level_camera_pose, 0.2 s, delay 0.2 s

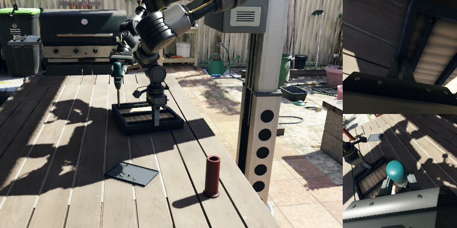R -239 346 1475, -12 63 -77, -99 -1 15, 36. L -58 498 1273, 0 100 0, -35 0 94, 13. Base. Camera 543, 1 34 94, 100 -2 0
R440587619488563423401499515036 L486624568500600500465500594013 B500500500

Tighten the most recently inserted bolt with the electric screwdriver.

R440586619487563423401499516000 L486624568500600500465500594000
